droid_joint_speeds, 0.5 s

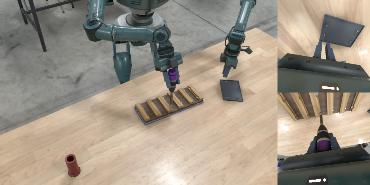R joints 80 16 -78 80 -121 76 -135, 601 -6 172, 46 16 -88, -32 95 0, 36. L joints 101 55 -124 94 -84 64 108, 473 320 61, 1 -3 -100, 95 -31 1, 14. Torso joints 355. Base. Camera 1403 -338 949, -70 16 -70, 22 98 1

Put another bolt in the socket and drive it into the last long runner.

[0.00, 0.00, 0.00, 0.00, 0.00, 0.00, 0.00, 1.00, -0.04, -0.01, 0.00, -0.01, -0.05, -0.02, 0.07, 0.88, 0.000, 0.000, 0.000, 0.000]
